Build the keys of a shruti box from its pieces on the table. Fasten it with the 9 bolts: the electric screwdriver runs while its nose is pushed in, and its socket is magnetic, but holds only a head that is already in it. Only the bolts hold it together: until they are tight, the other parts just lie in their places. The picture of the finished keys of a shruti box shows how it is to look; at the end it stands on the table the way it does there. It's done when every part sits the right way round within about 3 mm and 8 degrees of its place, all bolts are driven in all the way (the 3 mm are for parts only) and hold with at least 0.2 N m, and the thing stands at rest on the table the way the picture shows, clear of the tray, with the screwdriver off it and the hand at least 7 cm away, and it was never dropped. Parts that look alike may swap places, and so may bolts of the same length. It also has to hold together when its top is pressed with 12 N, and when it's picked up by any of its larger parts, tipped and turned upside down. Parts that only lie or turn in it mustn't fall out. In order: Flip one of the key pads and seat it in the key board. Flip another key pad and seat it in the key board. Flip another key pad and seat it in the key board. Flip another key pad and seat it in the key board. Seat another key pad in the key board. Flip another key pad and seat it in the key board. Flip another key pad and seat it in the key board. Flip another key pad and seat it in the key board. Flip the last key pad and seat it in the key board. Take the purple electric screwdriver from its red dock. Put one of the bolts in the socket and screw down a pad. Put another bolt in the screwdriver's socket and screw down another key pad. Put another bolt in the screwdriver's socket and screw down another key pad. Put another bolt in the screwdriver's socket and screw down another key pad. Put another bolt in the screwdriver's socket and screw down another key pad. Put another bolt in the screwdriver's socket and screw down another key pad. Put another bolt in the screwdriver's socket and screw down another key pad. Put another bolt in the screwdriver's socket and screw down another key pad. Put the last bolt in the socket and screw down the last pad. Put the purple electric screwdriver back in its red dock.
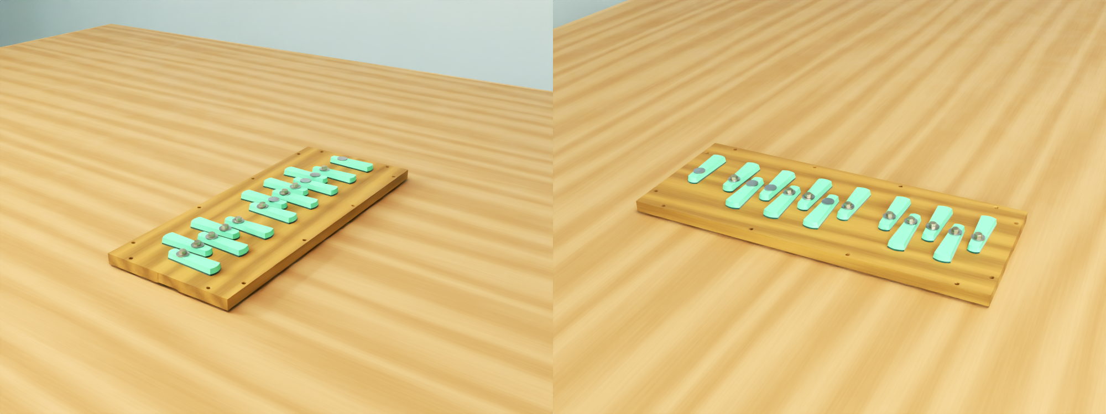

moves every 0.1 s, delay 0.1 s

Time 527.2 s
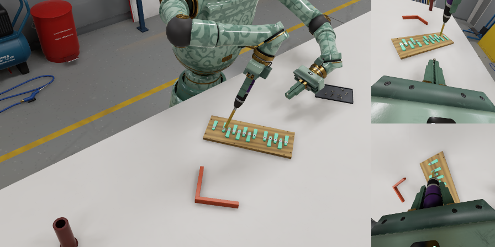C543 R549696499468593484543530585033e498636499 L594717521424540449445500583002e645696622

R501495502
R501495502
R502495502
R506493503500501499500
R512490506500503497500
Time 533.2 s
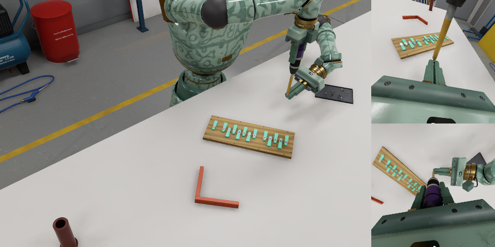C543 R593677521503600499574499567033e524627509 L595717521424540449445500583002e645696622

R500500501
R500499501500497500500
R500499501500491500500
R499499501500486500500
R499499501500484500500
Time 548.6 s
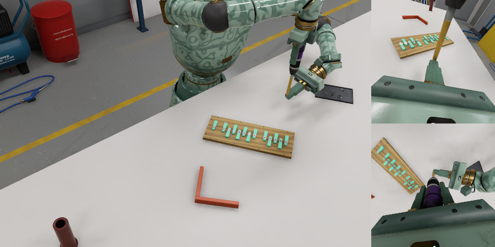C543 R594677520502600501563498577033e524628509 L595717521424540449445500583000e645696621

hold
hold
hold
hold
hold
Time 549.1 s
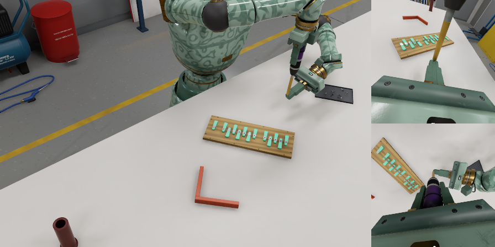C543 R594677521502600501563498577033e524629509 L595717521423540449445500583000e645696622

hold
hold
hold
R499499501
hold
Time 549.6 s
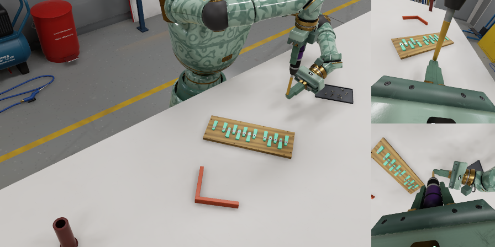C543 R594677521503600501563498577033e524629509 L594717521423540449445500583000e645696621

hold
hold
hold
hold
hold
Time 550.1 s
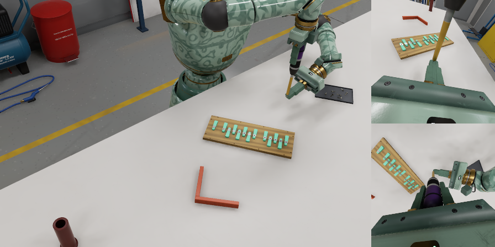C543 R594677521503600501563498577033e524629508 L595717521423540449445500583000e645696621

R499497501
hold
R500497501
hold
hold
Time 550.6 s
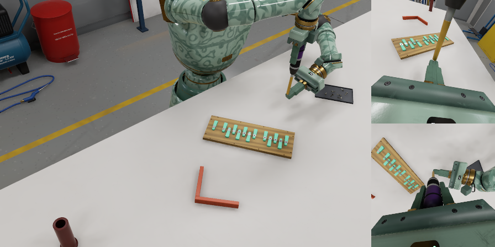C543 R594677521503600501563498577033e524629509 L595717521423540449445500583000e645696622

R499500500
R499499500
hold
R500498501
R500499501
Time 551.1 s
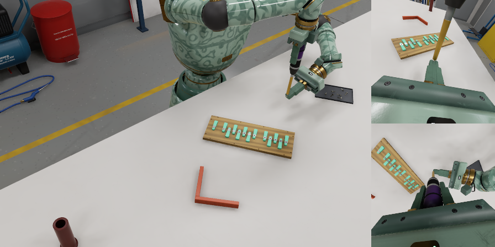C543 R594677521502600501563498577033e524629509 L595717521423540449445500583000e645696622

R500498501
hold
hold
hold
hold
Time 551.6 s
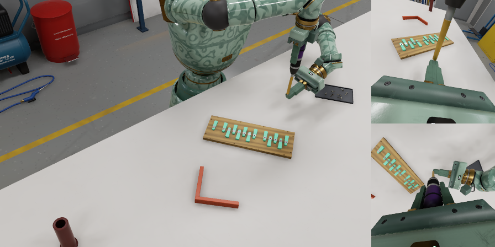C543 R594677521503600500563498577033e524629509 L595717521423539449445500583000e645696622

hold
hold
hold
R499499501500500500500
hold
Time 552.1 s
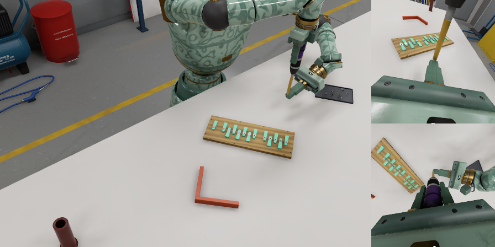C543 R594677521502600501563498577033e524629509 L595717521423540449445500583000e645696622

hold
hold
hold
hold
hold
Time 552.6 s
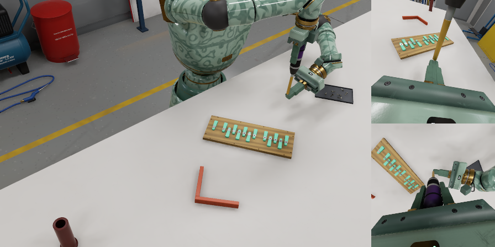C543 R594677521502600501563498577033e524628509 L594717521423540449445500583000e645696622

hold
hold
hold
hold
hold
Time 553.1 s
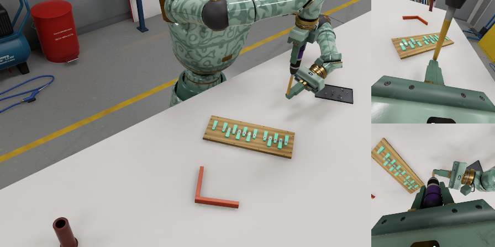C543 R594677521502600501563498577033e524629509 L595717521423540449445500583000e645696622

hold
hold
hold
hold
hold
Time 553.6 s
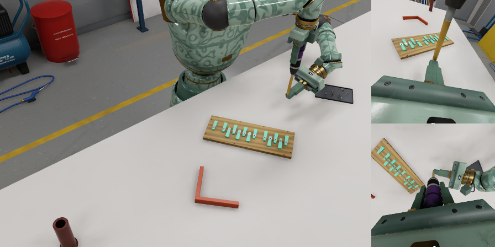C543 R594677521502600501563498577033e524629509 L595717521424540449445500583000e645696622

hold
hold
hold
hold
hold
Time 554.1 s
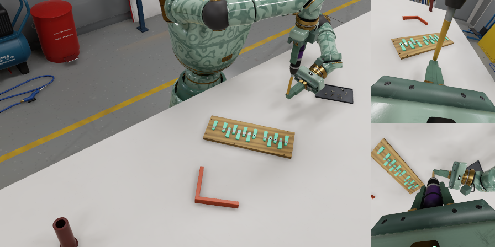C543 R594677521502600501563498577033e524629509 L595717521423540449445500583000e645696622

hold
hold
R500500500
R500499500
hold
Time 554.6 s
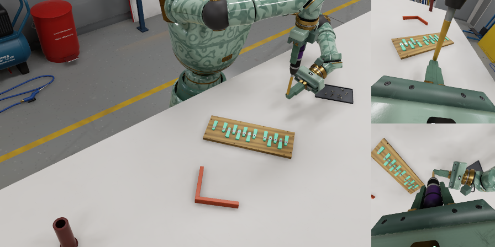C543 R594677521502600501563498577033e524629509 L595717521424540449445500583000e645696622

hold
hold
hold
hold
hold
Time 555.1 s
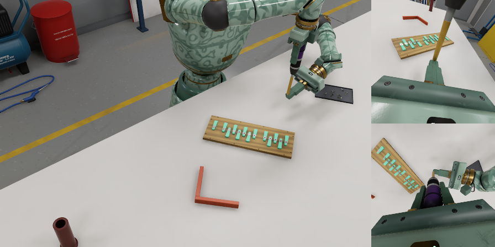C543 R594677521502600501563498577033e524629509 L595717521423540449445500583000e645696622

hold
hold
hold
hold
hold
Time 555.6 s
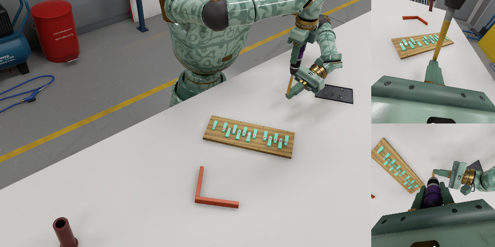C543 R594677521502600501563498577033e524629509 L594717521423540449445500583000e645696622

hold
hold
hold
hold
hold
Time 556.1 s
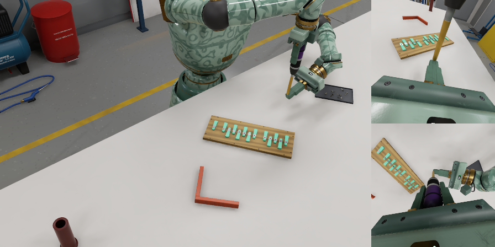C543 R594677521502600501563498577033e524629509 L595717521423540449445500583000e645696622

hold
hold
hold
R499498501
hold
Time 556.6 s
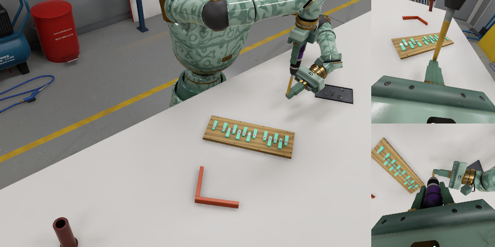C543 R594677521502600501563498577033e524629509 L595717521423539449445500583000e645696622

hold
hold
hold
hold
hold
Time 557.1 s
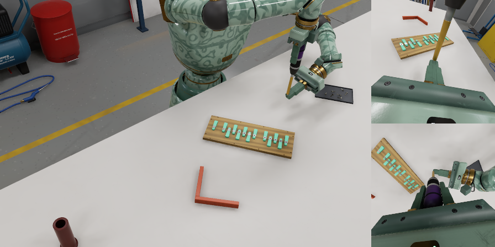C543 R594677521502600501563498577033e524628509 L595717521423540449445500583000e645696622

hold
L500499501500500500514
L499499501500500500510
hold
hold
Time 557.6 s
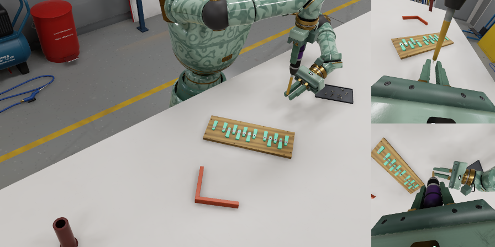C543 R594677521502600501563498577033e524629509 L594717521423540449445500583010e645696622

L500500500
R500496501 L501499501
R500493501 L503498503
R497490499500501500500 L508496506500500498500
R493488496500502500500 L514496509501501495500
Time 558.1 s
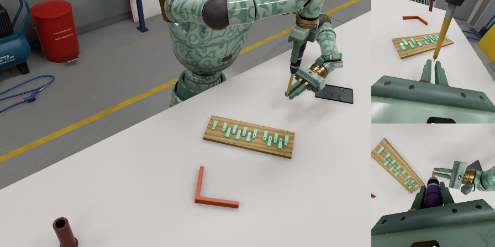C543 R594675521502600501563498577033e524628509 L595716522423540449445500583010e645696622

R485491490500504500500 L522498514503502490500
R476496484500506500500 L530501518504503484503
R467502477500508500500e467505485 L538504522506504477500
R460508473500510500500 L542507524508506472497
R456512471500512500500 L545508525509507470500
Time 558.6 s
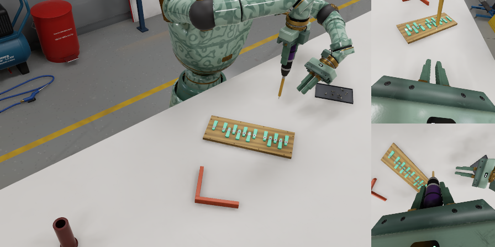C543 R582674512503600501571498570033e514627505 L611717531436563456450509586011e653687627

R455513471500512501500 L547507526510508470500
R456512472500512501500 L548506527511508470500
R456512473500512501500 L548506526512509471500
R458512474500511500500 L547505525513510472500
R462514476500510500500 L547504526514510472500
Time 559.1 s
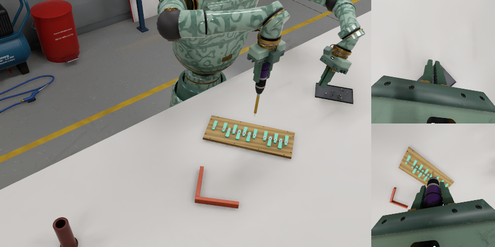C543 R559681497502600500585498553033e491632499 L635722544473594479470513594006e659671629

R471516481500508501500 L542505523513509475500
R480516488500506501500 L535508519512507480500
R489513494 L524512513509505487500
R495508498 L513515507505503492500
R499504500 L504514503
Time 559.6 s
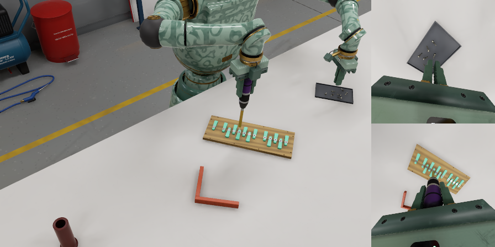C543 R548690490502600500590498543033e478638499 L653726554506600499485502599006e659665627

L501510501
L500505500
hold
hold
hold
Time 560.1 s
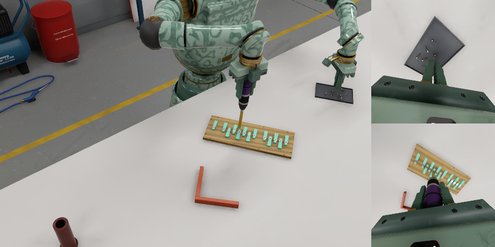C543 R548691489502600500590498544033e478639499 L654730554508600500486501599006e659667626

hold
hold
hold
hold
hold
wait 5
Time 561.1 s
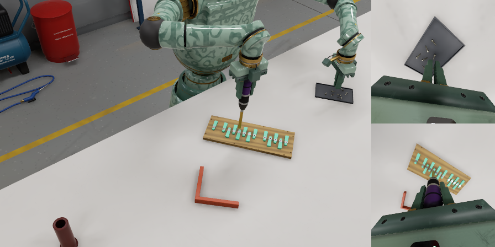C543 R548690489502600500590498544033e478639499 L654730554508600500486501599006e659667626

hold
hold
hold
hold
hold
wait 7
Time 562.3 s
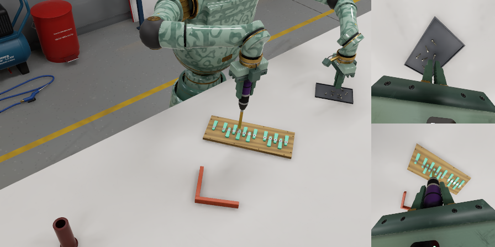C543 R548690489502600500590498544033e478639499 L654730554508600500486501599006e659667626

hold
hold
hold
hold
hold
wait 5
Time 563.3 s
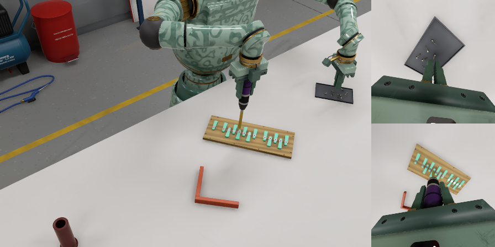C543 R548690489502600500590498544033e478639499 L654730554508600500486501599006e659667626

hold
hold
hold
hold
hold
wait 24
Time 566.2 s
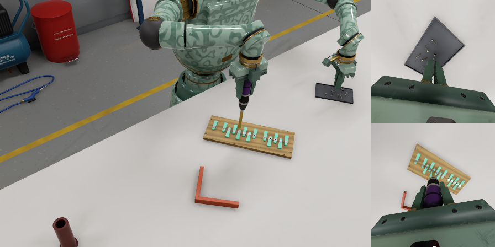C543 R548690489502600500590498544033e478639499 L654730554508600500486501599006e659667626

hold
hold
hold
hold
hold
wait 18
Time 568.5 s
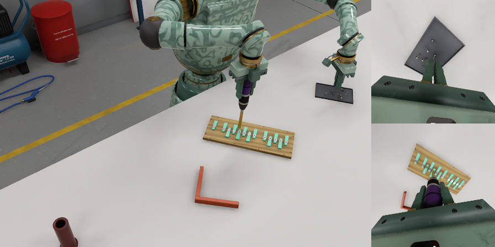C543 R548690489502600500590498544033e478639499 L654730554508600500486501599006e659667626

hold
hold
hold
hold
hold
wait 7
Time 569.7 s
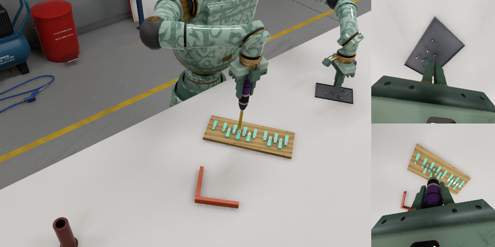C543 R548690489502600500590498544033e478639499 L654730554508600500486501599006e659667626

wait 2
L499500501
R500499501 L500502501500501500500
R500501501 L500504501
R500502500 L500508500500501500500
R500502500 L499510500
R500501500 L499510501500501500500
